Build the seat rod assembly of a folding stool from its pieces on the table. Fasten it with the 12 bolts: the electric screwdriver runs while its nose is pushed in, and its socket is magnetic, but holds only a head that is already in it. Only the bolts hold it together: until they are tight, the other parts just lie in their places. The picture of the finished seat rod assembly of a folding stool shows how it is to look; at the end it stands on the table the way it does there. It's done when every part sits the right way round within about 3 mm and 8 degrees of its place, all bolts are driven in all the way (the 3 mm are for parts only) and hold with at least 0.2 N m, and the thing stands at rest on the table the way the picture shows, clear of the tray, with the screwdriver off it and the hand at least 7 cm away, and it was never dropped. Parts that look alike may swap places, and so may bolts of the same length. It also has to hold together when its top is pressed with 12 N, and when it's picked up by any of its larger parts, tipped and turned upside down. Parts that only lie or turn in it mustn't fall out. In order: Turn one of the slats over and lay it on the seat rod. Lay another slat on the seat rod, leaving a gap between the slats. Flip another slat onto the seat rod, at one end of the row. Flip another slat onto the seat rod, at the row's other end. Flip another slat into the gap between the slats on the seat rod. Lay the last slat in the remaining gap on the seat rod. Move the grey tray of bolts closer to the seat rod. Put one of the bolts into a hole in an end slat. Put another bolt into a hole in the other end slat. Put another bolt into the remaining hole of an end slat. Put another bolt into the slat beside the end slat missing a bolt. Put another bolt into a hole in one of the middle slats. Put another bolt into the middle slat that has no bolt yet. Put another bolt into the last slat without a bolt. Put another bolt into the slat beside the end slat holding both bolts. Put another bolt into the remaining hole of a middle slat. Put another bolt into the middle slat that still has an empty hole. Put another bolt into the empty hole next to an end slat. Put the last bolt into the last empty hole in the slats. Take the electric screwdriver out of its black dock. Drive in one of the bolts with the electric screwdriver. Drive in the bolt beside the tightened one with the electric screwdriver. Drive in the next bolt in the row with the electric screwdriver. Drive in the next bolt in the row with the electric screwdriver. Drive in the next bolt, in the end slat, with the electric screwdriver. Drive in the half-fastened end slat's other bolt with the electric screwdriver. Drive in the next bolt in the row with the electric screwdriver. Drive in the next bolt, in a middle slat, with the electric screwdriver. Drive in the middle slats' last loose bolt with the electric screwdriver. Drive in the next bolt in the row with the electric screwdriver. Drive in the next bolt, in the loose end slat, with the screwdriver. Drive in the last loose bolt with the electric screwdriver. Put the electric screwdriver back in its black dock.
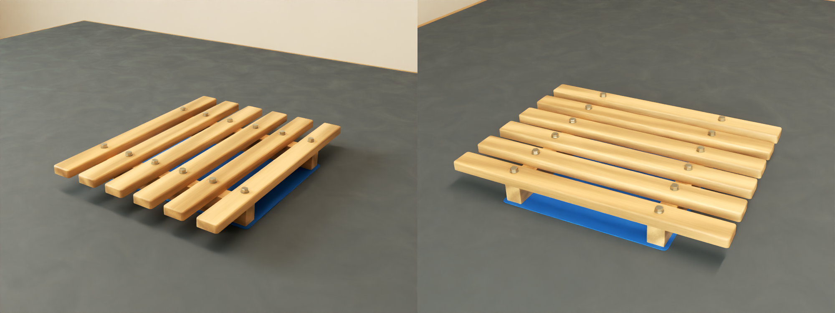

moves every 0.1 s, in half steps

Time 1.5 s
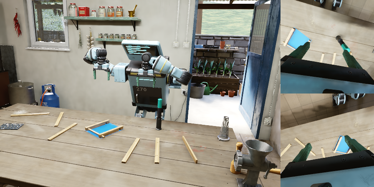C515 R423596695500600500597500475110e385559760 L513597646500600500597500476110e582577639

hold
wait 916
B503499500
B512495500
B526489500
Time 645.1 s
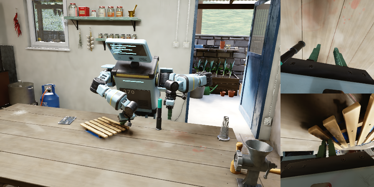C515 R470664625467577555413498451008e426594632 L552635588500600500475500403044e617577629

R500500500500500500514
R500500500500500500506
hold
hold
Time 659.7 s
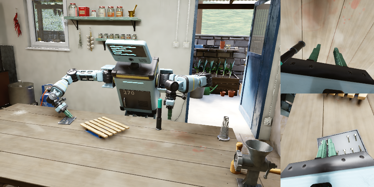C515 R364670669572570494492500400008e353596734 L552635588500600500475500403044e617578629

R508470499501500504500
R516468496503502508500
R527468494504504514500
R539472492505506519500
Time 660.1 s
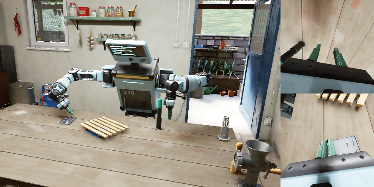C515 R369663668565576494489502401008e354595739 L552635588500600500475500403044e617578629

R549476491508506525500
R555482490510508529500
R561486487511508531500
R564488484509508531500
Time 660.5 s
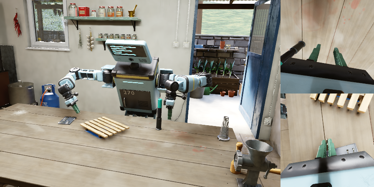C515 R381659665546589497483506402008e355594742 L552635588500600500475500403044e617578629

R567488486511510533500
R569490488511510533500
R567494486511508533500
R563494487511510533500
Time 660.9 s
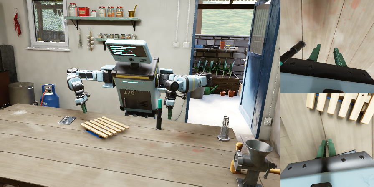C515 R396657662522598502474508404008e352594732 L552635588500600500475500403044e617578629

R563494487511510533500
R565494486511510535500e492496368
R567494486511510535500
R567494486509510535500
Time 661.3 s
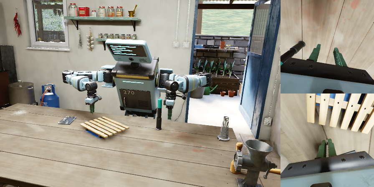C515 R411656659496599510465508407008e351593704 L552635588500600500475500403044e617578629

R567496490509510533500e542492334
R567496488509510533500 Le500504500
R569498488511510535500e586494342
R571502487511508533500e602490355 Le500492500
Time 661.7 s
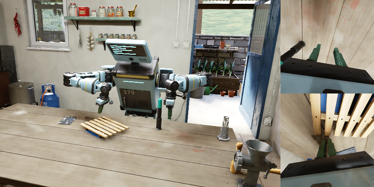C515 R426655656471594518457504410008e365591668 L552635588500600500475500403044e617577629

R567506490511508531500e612472372
R561502487508508529500e612464398 Le500506500
R553504490508508525500e600478426
R541510492505506519500e583486449
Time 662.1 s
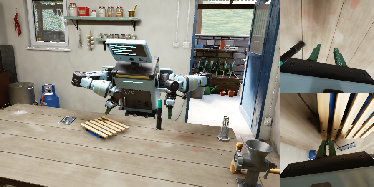C515 R438656654453584526451500413008e389586644 L552635588500600500475500403044e617578629

R525516494504504514500e560494467 Le500506500
R516514496503502508500e537494480
R508510499
R502506498
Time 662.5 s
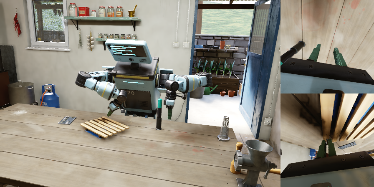C515 R442659653449581528450499413008e398585639 L552635588500600500475500403044e617578629

hold
hold
hold
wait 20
R500508500
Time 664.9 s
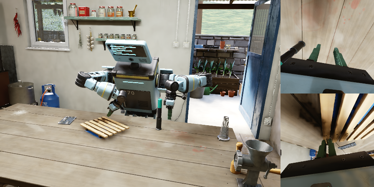C515 R441659653449581528450499413008e398585639 L552635588500600500475500403044e617578629

R500514500
R500516500502498500500
R500512500
R500508500
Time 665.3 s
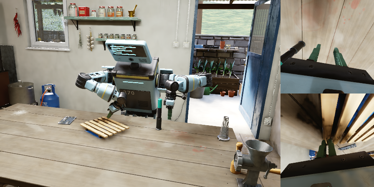C515 R441662653449581529451500413008e399587639 L552635588500600500475500403044e617578629

R502506500
R502506500
hold
hold
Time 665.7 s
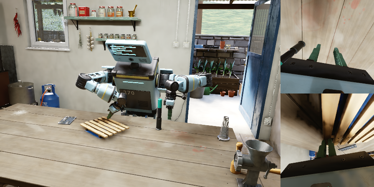C515 R442664653449581529451500413008e399588639 L552635588500600500475500403044e617578629

hold
hold
hold
hold
hold
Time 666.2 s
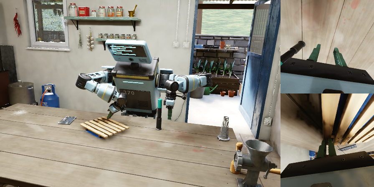C515 R442664653449581529451500413008e399588639 L552635588500600500475500403044e617578629

hold
hold
hold
hold
hold
